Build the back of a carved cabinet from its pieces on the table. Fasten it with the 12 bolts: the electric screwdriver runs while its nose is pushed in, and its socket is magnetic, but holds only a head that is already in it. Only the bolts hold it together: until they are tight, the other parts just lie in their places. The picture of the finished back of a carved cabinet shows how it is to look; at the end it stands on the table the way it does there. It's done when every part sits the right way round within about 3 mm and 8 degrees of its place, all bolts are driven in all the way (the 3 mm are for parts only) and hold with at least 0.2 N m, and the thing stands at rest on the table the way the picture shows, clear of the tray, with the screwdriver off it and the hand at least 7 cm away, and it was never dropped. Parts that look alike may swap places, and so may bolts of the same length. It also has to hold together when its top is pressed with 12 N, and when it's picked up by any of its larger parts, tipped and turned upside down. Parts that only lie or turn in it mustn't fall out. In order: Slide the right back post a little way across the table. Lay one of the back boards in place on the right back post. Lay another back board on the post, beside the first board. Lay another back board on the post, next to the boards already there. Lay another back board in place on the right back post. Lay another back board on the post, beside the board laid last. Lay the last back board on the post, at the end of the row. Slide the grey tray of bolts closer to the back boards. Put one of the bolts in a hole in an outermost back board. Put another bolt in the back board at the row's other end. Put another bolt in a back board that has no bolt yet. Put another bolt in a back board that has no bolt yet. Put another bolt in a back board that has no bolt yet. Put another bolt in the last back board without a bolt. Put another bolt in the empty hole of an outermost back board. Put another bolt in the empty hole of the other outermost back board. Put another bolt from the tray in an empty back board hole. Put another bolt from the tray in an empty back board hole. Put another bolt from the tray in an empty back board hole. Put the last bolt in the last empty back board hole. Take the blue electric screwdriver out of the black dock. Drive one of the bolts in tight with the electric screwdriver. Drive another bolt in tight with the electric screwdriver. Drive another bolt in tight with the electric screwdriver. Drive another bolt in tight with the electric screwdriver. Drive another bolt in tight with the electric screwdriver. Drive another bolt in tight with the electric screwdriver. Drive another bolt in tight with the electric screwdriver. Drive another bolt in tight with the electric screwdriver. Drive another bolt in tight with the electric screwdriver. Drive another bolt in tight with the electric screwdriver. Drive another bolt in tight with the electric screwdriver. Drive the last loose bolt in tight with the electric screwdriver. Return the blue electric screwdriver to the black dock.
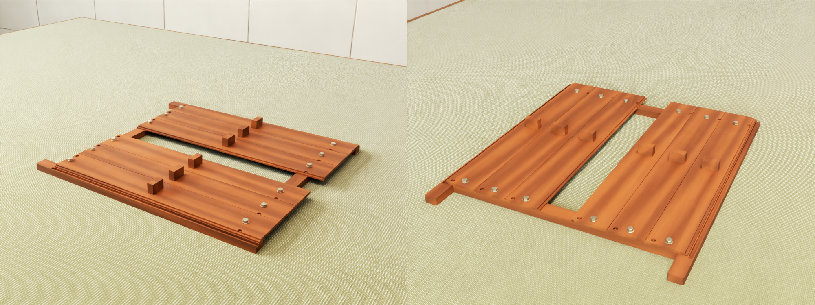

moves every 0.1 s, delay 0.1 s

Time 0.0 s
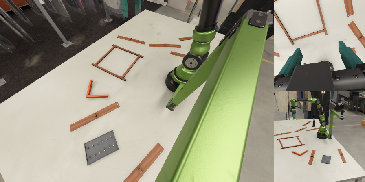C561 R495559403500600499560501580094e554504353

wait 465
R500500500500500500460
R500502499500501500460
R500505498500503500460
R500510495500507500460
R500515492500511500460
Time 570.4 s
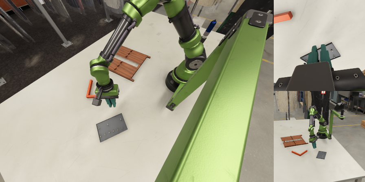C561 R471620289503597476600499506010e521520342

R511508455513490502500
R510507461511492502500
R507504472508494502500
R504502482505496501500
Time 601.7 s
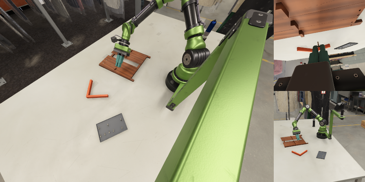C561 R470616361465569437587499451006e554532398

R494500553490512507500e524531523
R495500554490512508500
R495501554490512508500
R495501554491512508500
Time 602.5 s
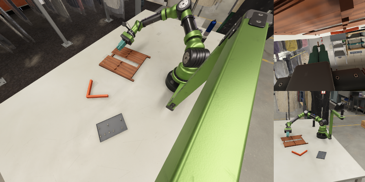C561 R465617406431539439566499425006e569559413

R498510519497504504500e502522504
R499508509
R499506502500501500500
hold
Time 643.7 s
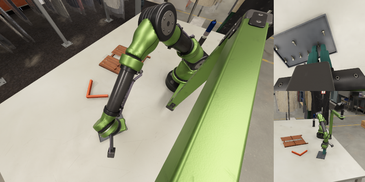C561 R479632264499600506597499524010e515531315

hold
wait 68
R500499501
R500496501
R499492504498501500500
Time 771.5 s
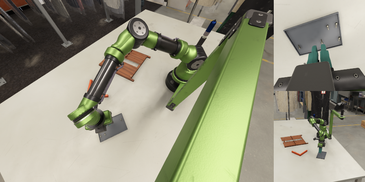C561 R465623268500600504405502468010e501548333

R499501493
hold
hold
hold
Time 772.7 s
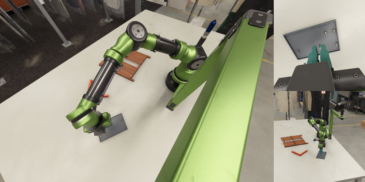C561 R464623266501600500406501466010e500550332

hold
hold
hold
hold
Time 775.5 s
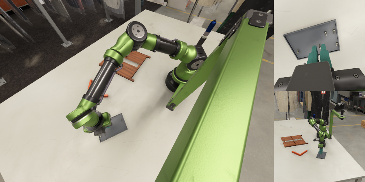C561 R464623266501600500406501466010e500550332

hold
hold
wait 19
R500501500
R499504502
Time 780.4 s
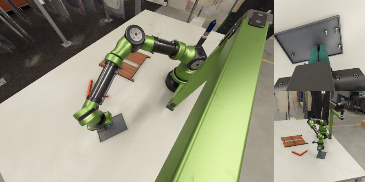C561 R463631268501600500406501466006e499554334

R501498496
R501502497
R501506498
R500505499
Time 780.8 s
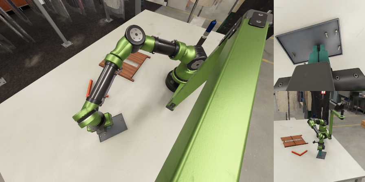C561 R463631267501600500406501466006e499553333

R500503500
Re498504502
hold
hold
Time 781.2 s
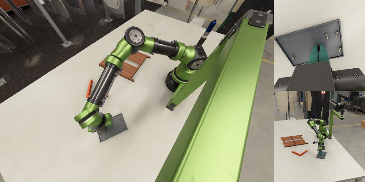C561 R464632267501600500406501465006e499555333

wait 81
R500500500500501500514
R500500500500501500504
R500499500
R500497500
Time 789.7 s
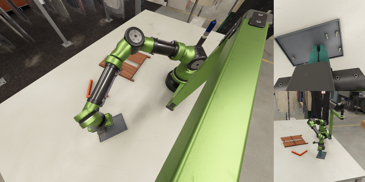C561 R463632267501600500406501466006e498555333

R500493499
R501489498499500499500
R501486497498500499500
R502485495497500499500
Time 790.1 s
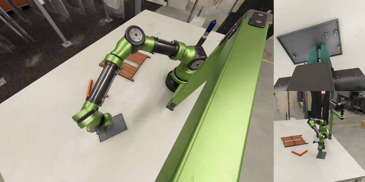C561 R464629266501600500406501466010e499553333

R502487493497499499500
R502491494498499499500
R502495496499500499500
R501498498
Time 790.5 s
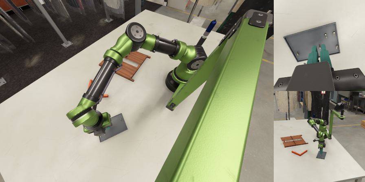C561 R464624264503600496406501466010e500551333

hold
hold
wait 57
R499503503
R498506506
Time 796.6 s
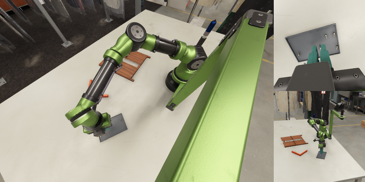C561 R465623264503600496406502466010e500551333

R496511510
R495515513
R495515512500499500500
R497512507
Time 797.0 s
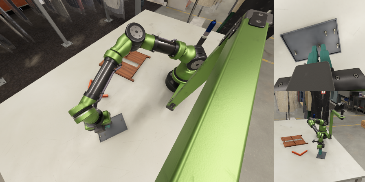C561 R463627268503600496406502466010e499553336

R499509502
R499506501
hold
R500500500
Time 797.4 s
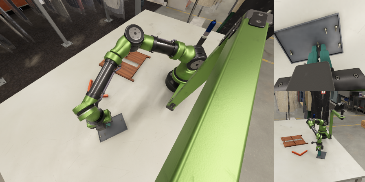C561 R462632270503600496406502465010e498555337

R500500500500500500490
hold
hold
hold
hold
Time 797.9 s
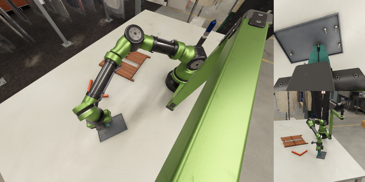C561 R462632270503600496406502465006e498555337

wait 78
R500498500e499502503
R501494501
R503490508502501501500
R506487517504502502500
R510486529507503503500
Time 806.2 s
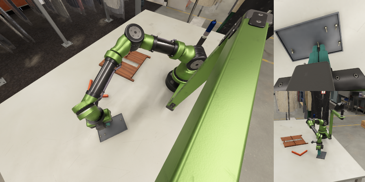C561 R463629271503600497406501466006e499554338

R514487540511504503500
R517489548513504503500e515473520
R518490552514505504500
R519491555515505504500e518474519
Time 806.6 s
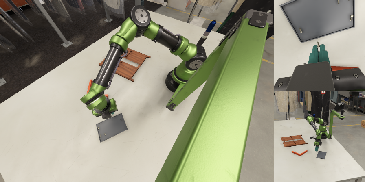C561 R468624287498599510404501471006e504543346

R519492556515505503500
R520492555515505503500
R521493555515506503500e521477511
R521493555515506503500
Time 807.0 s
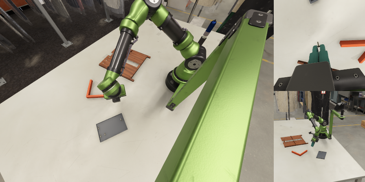C561 R476620310493595531403500478006e512532354

R520493554515506502500e520482508
R520494554516505502500
R520495555516505502500
R520496555515505502500e516488505
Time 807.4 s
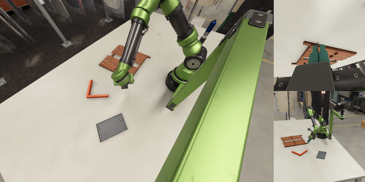C561 R485617333493585552401500486006e521523358

R519497555515506501500
R518498556516506501500
R518498556516505501500e507496504
R519500555515505500500
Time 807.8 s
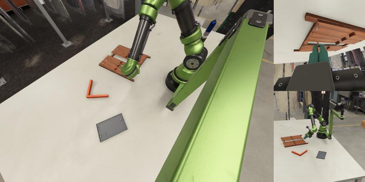C561 R493616357496571570400500494006e528519359

R519501554515505500500
R520500553515505500500
R521500551515505500500e497506509
R523503548514505500500
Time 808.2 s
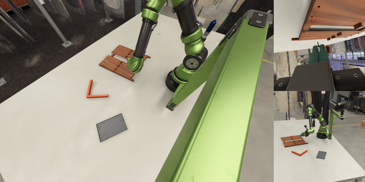C561 R501616380501554584400500501006e529519362

R523506543513504500500
R518508534511503499500
R513510524508503499500
R507510513505502500500
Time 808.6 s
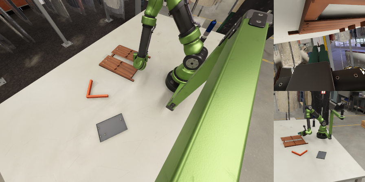C561 R510618399507538592400500508006e525524366

R502508505
hold
R500502500
hold
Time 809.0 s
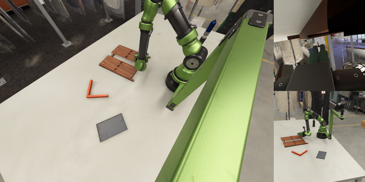C561 R512621402509533594400500509006e521528367

hold
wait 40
R501500500
R502500499
R503501499
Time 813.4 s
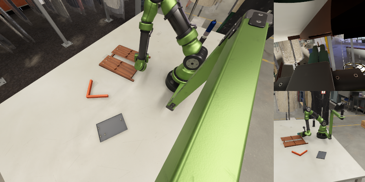C561 R512621402509534594400500509006e521528367

R505502499
R506502499e500502504
R506502499
R506502499
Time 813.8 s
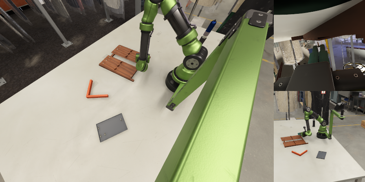C561 R514622402508534594400500509006e521528368

R507502499
R507501498
R506501498
R506502499
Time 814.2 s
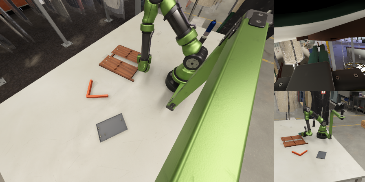C561 R517622401508533594400500509006e521529369

R506502499
R505502499
R503502499
R502502500
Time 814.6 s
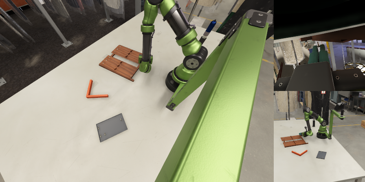C561 R519623400508533594400500509006e520530369

R501502500
R500503500
hold
R500502500
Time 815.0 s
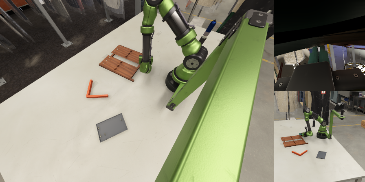C561 R520624400509533594400500509006e520531369

R500503500
R500504500
hold
hold
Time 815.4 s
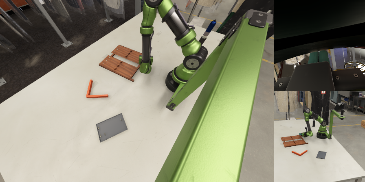C561 R520624400509532594400499509006e519531369

hold
hold
hold
hold
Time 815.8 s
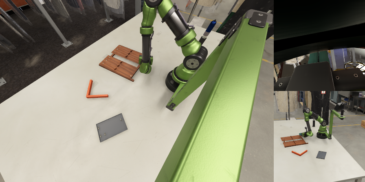C561 R520624400509532594400499509006e519531369

hold
hold
hold
R499502500
R499501500
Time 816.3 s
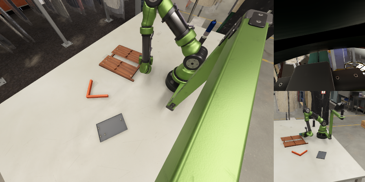C561 R520624400509532594400499509006e519531369

R499500500
hold
hold
R500501500
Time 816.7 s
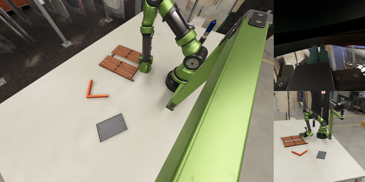C561 R520624400508533594400500509006e520531369

hold
R500502500
R500502500
R500502500
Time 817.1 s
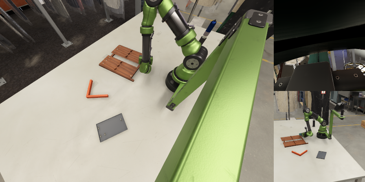C561 R520625400508533594400500509006e519531369

hold
hold
hold
hold
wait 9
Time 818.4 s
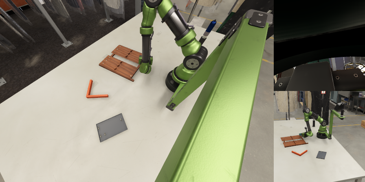C561 R520625400508533594400500509006e519532369

hold
hold
hold
hold
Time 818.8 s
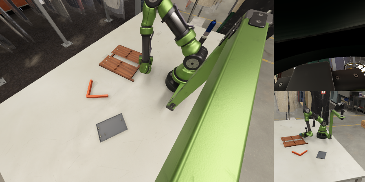C561 R520625400508533594400500509006e519532369

hold
hold
hold
hold
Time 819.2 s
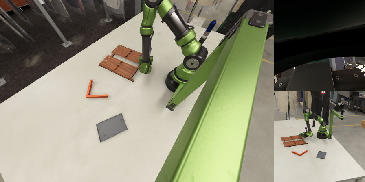C561 R520625400508533594400500509006e519532369

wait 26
R500500500500500500514
R500500500500500500504
R500498500
R500495500
R498491496498499500500
R495487489496498500500
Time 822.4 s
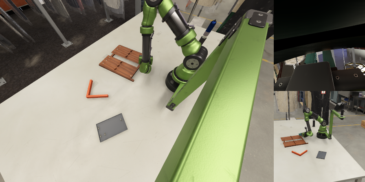C561 R520624400508533594400500509013e519531369

R490486479493497500500e520478494
R485488468489496501500
R481491459486495501500
R481494453484494500500
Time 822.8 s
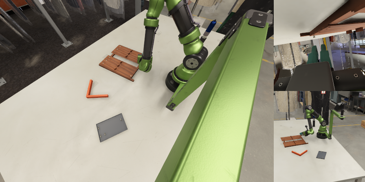C561 R516619392504543590400500505010e527522366

R481496450483494499503e516486493
R482497447483494499503
R483497446483494499503
R485498445482494499503e505497500
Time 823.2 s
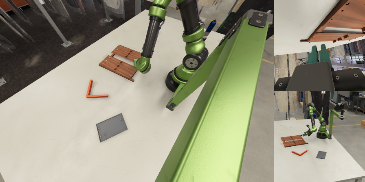C561 R508617371497563577400500496010e534516362

R485500445482494499497
R485501445482494498500
R485501445482494497500e489508504
R485502445482494497500
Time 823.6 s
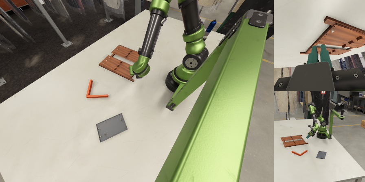C561 R502616347492581558401500487006e534515361

R484503445482494497500
R484504445482493496500e477519504
R484504445483493496500
R484505445483494496500
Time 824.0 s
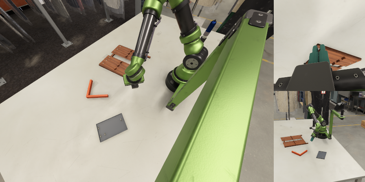C561 R495617324493593535403501477006e527521363

R485506445483494495500e473526497
R485506445483494494500
R485506446483493494500
R485507446483494494500e474531491
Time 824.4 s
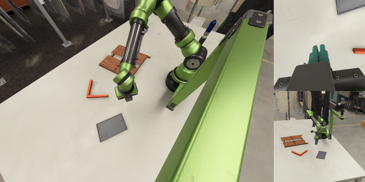C561 R489619301498599511405501468006e515531361

R486507449484494494500
R487507454486495495500
R490506464489496496500
R493505476493497497500e489519493
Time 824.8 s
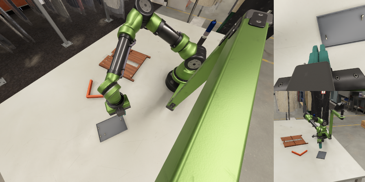C561 R483622279507599489409501460006e505543355

R496503487496499498500
hold
R499501499499500500500
hold
